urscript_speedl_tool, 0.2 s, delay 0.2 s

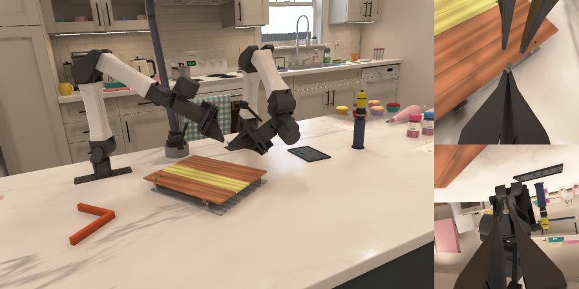R -7 294 986, 86 50 6, -7 0 100, 14. L 28 314 988, -82 57 -6, -7 1 100, 2. Camera 412, -2 30 95, 100 7 0

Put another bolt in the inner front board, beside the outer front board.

speedl(in_tool([0.002, 0.000, 0.007, 0.00, 0.00, 0.00]), a=5) # right
rq_move(207) # right
speedl(in_tool([0.000, 0.000, 0.000, 0.00, 0.00, 0.00]), a=5) # left
rq_move(253) # left
